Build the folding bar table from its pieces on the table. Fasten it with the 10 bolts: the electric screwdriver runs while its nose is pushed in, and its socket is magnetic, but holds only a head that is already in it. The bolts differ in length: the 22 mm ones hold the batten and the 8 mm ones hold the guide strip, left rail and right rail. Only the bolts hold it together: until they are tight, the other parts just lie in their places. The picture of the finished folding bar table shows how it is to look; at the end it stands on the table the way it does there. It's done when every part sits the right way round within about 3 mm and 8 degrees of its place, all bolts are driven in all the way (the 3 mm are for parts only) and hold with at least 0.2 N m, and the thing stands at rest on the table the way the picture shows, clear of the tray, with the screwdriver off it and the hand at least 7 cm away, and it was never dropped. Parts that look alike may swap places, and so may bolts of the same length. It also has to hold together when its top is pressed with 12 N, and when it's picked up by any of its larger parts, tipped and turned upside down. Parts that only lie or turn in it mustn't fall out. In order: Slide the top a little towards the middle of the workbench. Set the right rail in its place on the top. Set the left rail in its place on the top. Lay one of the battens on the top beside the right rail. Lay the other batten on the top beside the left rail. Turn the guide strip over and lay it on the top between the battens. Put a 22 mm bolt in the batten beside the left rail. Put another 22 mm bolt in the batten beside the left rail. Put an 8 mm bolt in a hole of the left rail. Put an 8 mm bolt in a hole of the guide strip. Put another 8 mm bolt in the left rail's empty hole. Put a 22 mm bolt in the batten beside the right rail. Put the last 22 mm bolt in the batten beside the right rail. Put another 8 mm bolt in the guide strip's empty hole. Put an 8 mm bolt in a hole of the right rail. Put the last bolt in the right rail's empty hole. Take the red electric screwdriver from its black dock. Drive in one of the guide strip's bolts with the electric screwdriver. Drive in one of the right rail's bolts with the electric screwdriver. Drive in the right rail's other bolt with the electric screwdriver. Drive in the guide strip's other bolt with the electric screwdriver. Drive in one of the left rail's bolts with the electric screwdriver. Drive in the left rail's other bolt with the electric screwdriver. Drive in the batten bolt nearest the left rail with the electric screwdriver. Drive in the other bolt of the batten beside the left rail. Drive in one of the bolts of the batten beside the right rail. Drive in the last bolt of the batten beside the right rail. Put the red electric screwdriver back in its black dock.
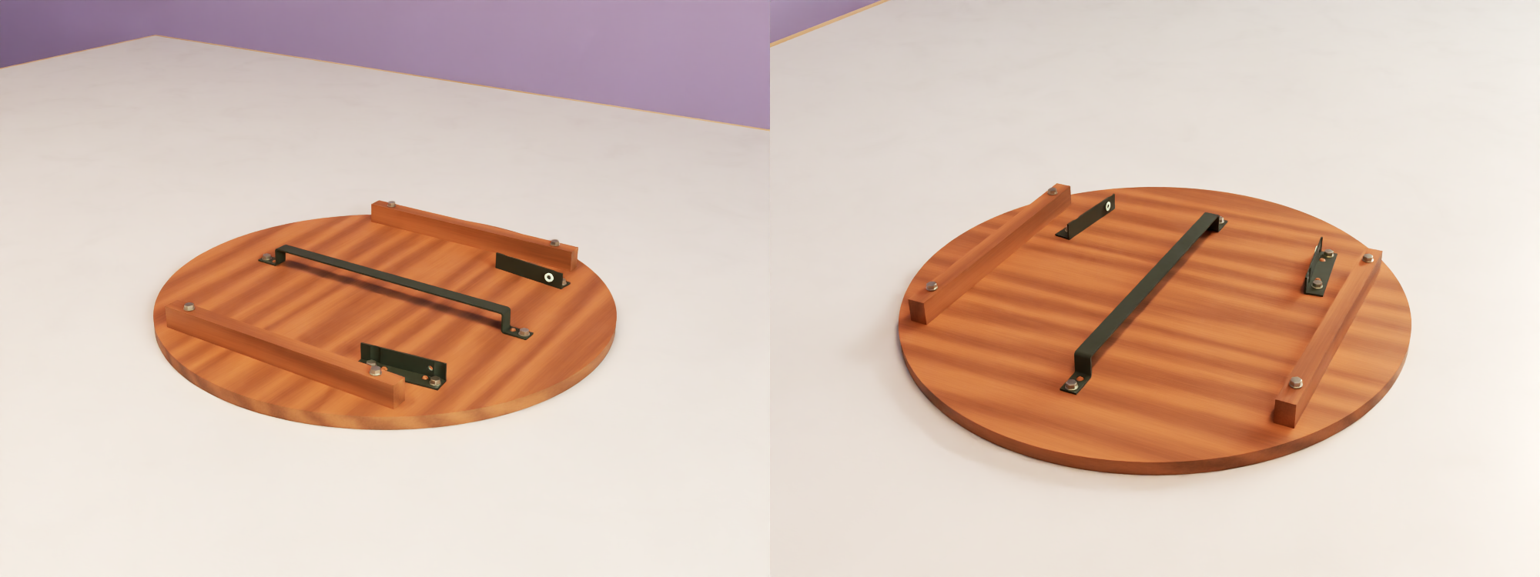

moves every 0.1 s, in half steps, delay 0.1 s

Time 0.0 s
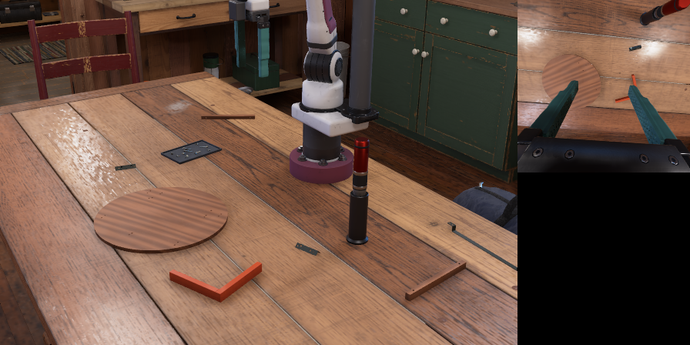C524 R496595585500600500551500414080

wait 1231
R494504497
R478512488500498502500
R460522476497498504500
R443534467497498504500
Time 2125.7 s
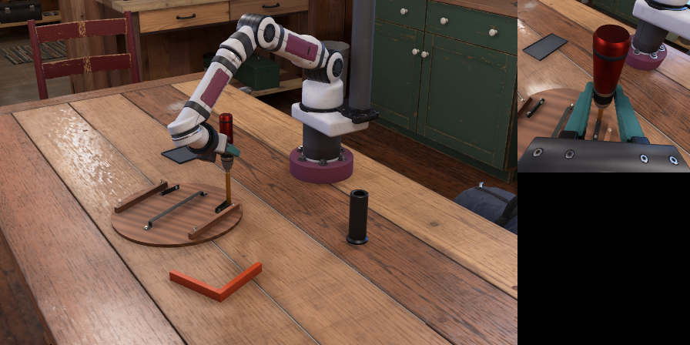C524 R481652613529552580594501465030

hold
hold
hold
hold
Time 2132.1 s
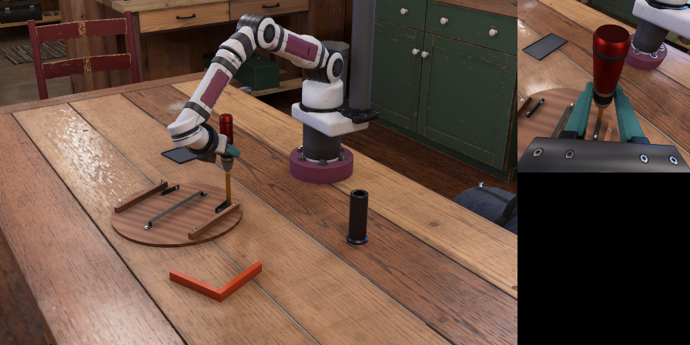C524 R481652613529552580594501465030

hold
hold
hold
hold
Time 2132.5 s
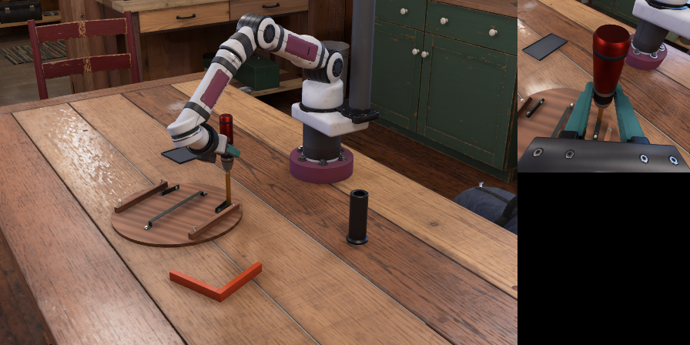C524 R481652613529552580594501465030

hold
hold
hold
hold
hold
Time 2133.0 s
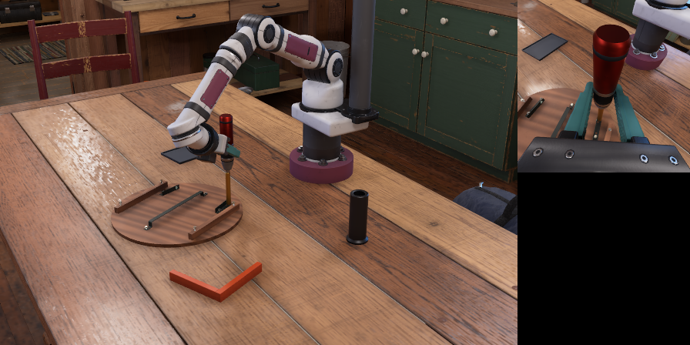C524 R481652613529552580594501465030

hold
hold
R500508500
hold
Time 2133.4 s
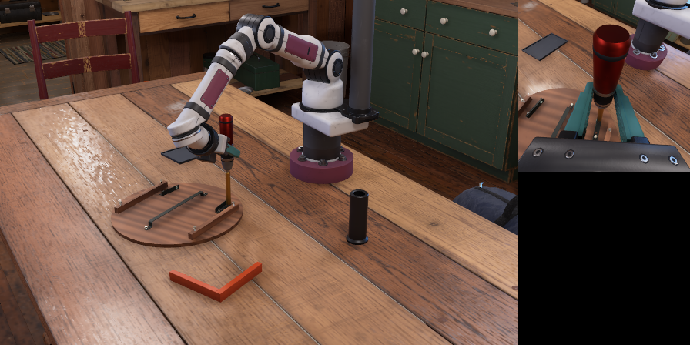C524 R481652613529552580594501465030

hold
R502510502
hold
hold
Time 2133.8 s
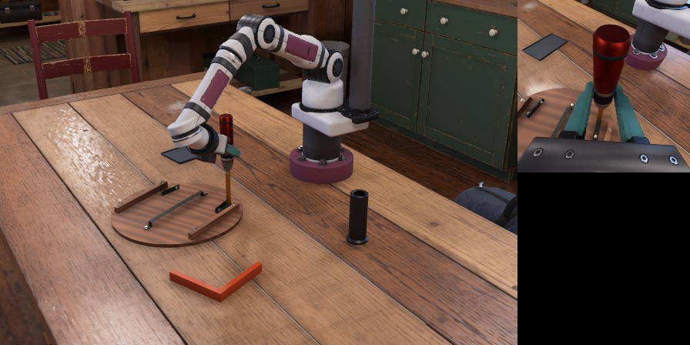C524 R481652613529552580594502465030

hold
hold
hold
hold
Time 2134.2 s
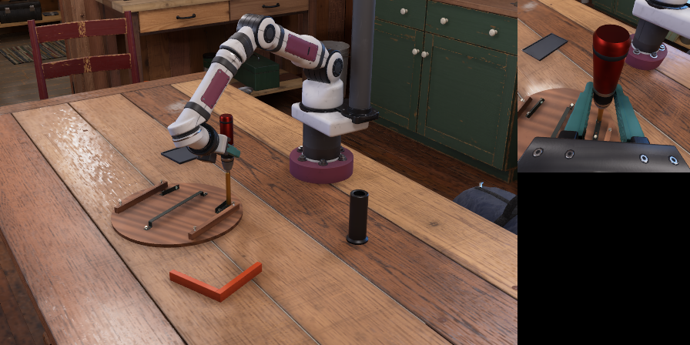C524 R481652613529552580594502465030

hold
hold
hold
hold
hold
